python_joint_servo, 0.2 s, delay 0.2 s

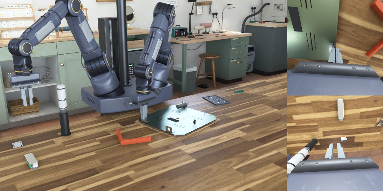R joints 27 14 -38 87 0 63 -63, 263 -600 202, 0 0 -100, 1 -100 0, 12. L joints -45 56 0 104 -22 37 -104, 334 -96 48, -1 -1 -100, 20 -98 0, 1. Torso joints 482. Base. Camera 1546 -836 614, -81 50 -31, 53 85 -2
right.servo_j([0.476, 0.251, -0.663, 1.525, -0.004, 1.098, -1.103])
right.gripper.move(0.012)
left.servo_j([-0.793, 0.972, -0.007, 1.808, -0.378, 0.650, -1.811])
left.gripper.move(0.001)
torso.move(0.482)
base.move(0.000, 0.000, 0.000)

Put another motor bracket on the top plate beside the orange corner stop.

left.servo_j([-0.793, 0.977, -0.009, 1.807, -0.380, 0.645, -1.810])
left.gripper.move(0.000)
